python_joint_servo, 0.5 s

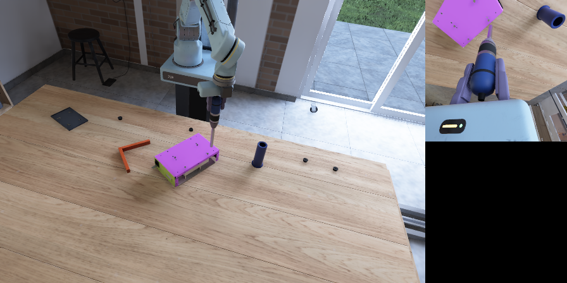R joints -24 44 10 70 -31 79 -21, 604 299 302, 1 -1 -100, -53 85 -1, 34. Torso joints 568. Base. Camera 1325 427 825, -71 -14 -69, -26 96 7
arm.servo_j([-0.410, 0.768, 0.179, 1.216, -0.537, 1.384, -0.358])
arm.gripper.move(0.034)
torso.move(0.568)
base.move(0.000, 0.000, 0.000)

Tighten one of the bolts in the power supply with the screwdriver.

arm.servo_j([-0.395, 0.774, 0.169, 1.240, -0.519, 1.345, -0.322])
arm.gripper.move(0.000)
